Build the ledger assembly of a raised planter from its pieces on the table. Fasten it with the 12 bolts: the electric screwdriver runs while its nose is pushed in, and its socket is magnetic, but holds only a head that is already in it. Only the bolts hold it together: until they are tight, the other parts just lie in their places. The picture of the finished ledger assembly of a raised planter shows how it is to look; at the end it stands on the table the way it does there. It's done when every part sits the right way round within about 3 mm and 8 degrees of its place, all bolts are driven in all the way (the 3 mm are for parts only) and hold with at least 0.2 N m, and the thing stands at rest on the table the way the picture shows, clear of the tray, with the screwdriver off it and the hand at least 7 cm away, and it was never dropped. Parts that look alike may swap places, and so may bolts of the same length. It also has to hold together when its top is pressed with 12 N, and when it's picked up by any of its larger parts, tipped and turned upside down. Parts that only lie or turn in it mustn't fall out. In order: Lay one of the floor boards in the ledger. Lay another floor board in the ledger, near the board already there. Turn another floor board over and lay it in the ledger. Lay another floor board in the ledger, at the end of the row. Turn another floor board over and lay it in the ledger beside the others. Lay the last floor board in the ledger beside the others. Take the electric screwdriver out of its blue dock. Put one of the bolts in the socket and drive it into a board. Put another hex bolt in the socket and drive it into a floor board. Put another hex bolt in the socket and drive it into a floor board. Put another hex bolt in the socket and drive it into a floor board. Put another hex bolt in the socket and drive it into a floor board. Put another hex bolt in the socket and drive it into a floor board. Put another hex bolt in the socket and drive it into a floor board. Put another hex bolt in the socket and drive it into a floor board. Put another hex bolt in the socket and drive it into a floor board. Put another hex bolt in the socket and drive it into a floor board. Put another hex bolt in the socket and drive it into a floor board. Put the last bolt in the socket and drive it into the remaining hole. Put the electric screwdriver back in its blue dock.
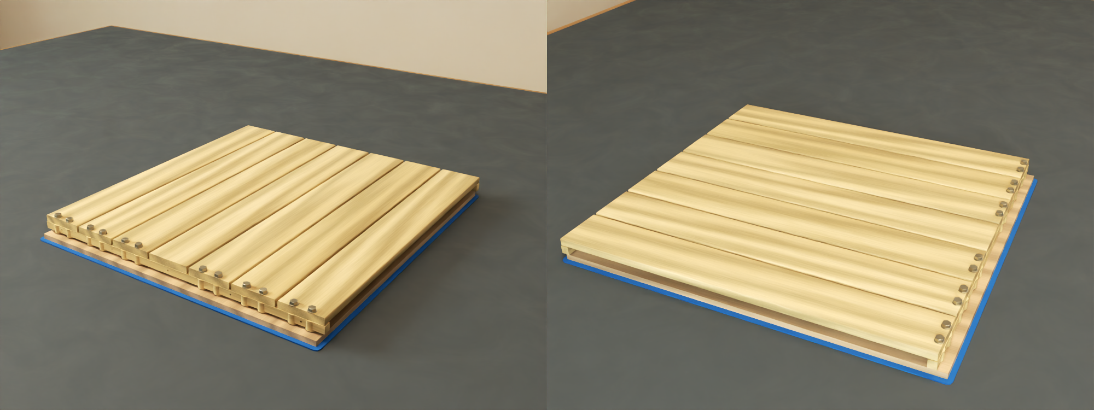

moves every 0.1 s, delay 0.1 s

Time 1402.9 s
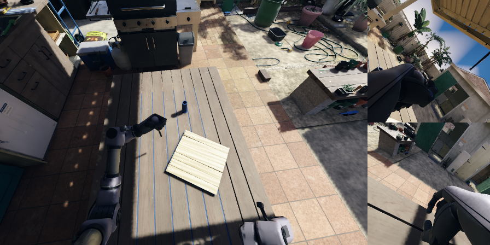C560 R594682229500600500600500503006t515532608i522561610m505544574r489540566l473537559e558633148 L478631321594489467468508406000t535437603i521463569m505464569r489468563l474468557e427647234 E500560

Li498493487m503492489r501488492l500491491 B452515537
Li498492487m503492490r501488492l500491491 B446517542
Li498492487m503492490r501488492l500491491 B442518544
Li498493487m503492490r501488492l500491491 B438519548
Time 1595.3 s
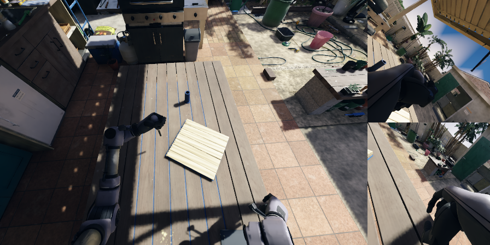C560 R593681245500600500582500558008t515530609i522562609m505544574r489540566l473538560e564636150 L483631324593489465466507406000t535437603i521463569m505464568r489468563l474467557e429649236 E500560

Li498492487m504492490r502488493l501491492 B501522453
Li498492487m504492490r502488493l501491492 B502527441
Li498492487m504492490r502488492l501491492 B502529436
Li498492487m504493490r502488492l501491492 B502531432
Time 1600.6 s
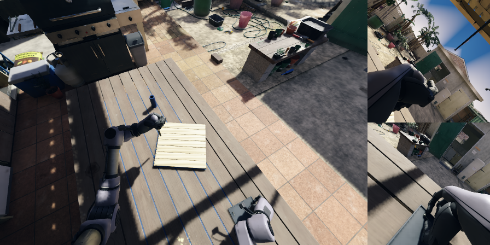C560 R593705242500600500583500556008t515530609i522562609m505544574r489540566l473538560e562638149 L483631321593489466466507406000t535437603i521463569m505464568r489468563l474467557e429649233 E500560

R500500500 Li498492487m504493490r502488492l501491492
Li498492487m504493490r502488492l501491492
Ri500501501 Li498492487m504493490r502488492l501491492
Li498492487m504492490r502488492l501491492
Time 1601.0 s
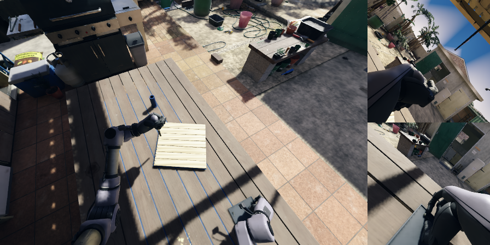C560 R593706242500600500583500556008t515530609i522562609m505544574r489540566l473538560e562638149 L483631321593489466466507406000t535437603i521463569m505464568r489468563l474467557e429649233 E500560

Li498492488m504492490r502488492l501491492
Li498492488m504492490r502488492l501491492
Li498492487m504493490r502488492l501491492
Ri500501501 Li498492487m504493490r502488493l501491492
R498500500 Li498492487m504492490r502488493l501491492
R497501500500501500500 Li498492487m504492490r502488492l501491492
R496501500 Li498492487m504493490r502488492l501491492
R497501499 Li498492487m504493490r502488492l501491492
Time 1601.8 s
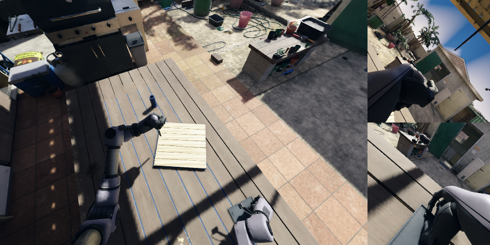C560 R592706242500600500583500555008t515530609i522563610m505544574r489540566l473538560e561638149 L483631321593489466466507406000t535437603i521463569m505464568r489468563l474467557e429649233 E500560

R497501499500500501500 Li498492487m504492490r502488492l501491492
R497501499 Li498492487m504492490r502488492l501491492
R496501499 Li498492487m504492490r502488492l501491492
R496500500 Li498492487m504493490r502488492l501491492
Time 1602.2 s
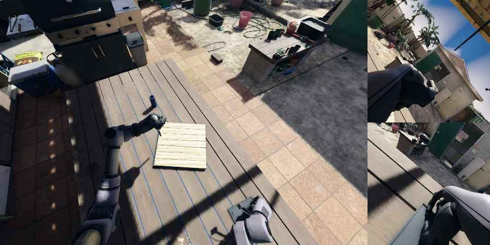C560 R591706242499600500583501555009t515530609i522563610m505544574r489540566l473538560e560638149 L483631321593489466466507406000t535437603i521463569m505464568r489468563l474467557e429649233 E500560

R497500500i500499500 Li498492487m504493490r502488492l501491492
R498500500 Li498492487m504492490r502488492l501491493
Ri500499499 Li498492487m504492490r502488492l501491493
Li498492487m504492490r502488492l501491492
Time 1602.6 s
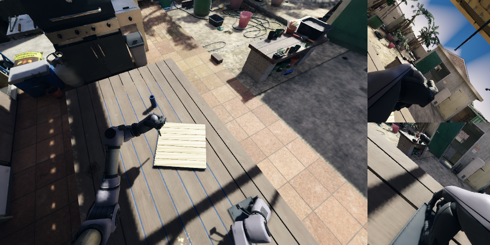C560 R590706241499600500583501555008t515530609i522562610m505544574r489540566l473538560e558638149 L483631321593489466466507406000t535437603i521463569m505464568r489468563l474467557e429649233 E500560

Li498493487m504493490r502488492l501491492
R500500500 Li498493487m504493490r502488492l501491492
Li498492487m504493490r502488492l501491492
Li498492487m504493490r502488492l501491492
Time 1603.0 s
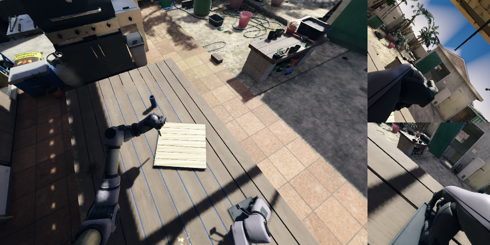C560 R590706241499600500583501555008t515530609i522562609m505544574r489540566l473538560e557638149 L483631321593489466466507406000t535437603i521463569m505464568r489468563l474467557e429649233 E500560

R500499500 Li498492487m504493490r502488492l501491492
R500495500 Li498492487m504493490r502488492l501491492
R501494500500497500500 Li498492487m504493490r502488492l501491492
R501496500500491500500 Li498492487m504493490r502488492l501491492
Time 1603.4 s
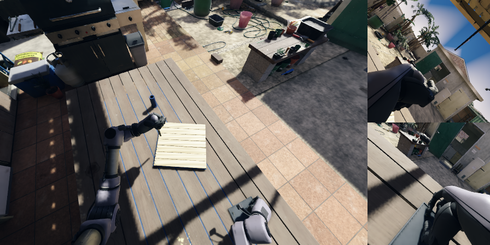C560 R590705241499600500583501556008t515530609i522562609m505544574r489540566l473538560e557637149 L483631321593489466466507406000t535437603i521463569m505464568r489468563l474467557e429649233 E500560

R502497500500486500500t500501500 Li498492487m504493490r502488492l501491492
R502499500500484500500 Li498492487m504493490r502488492l501491492
R501500500500483500500i500499500 Li498492487m504493490r502488492l501491492
R500499500500483500500 Li498492487m504493490r502488492l501491492
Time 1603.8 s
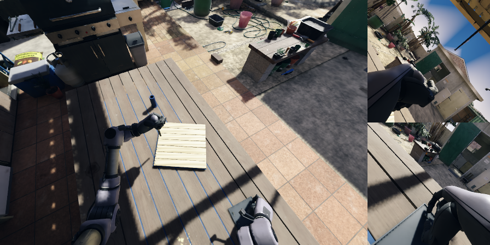C560 R590704241499600500569501572007t515531609i522562609m505544574r489540566l473538560e564634146 L483631321593489466466507406000t535437603i521463569m505464568r489468563l474467557e429649233 E500560

R501499500501483500500t500501499 Li498492487m504493490r502488492l501491492
R501499499501483500500t500501500 Li498492487m504493490r502488492l501491492
R501499499500483500500 Li498492487m504493490r502488492l501491492
R500500500500483500500 Li498492487m504493490r502488492l501491492
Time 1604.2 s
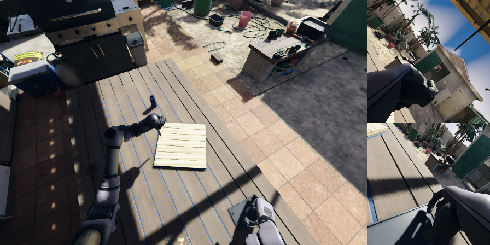C560 R591703241499600500545500589006t516532608i522561609m505544574r489540566l473538560e576628142 L483631321593489466466507406000t535437603i521463569m505464568r489468563l474467557e429649233 E500560

R501500500500487500500 Li498492487m504493490r502488492l501491492
R501500499500494500500 Li498492487m504493490r502488492l501491492
Li498492487m504493490r502488492l501491492
Li498492487m504493490r502488492l501491492
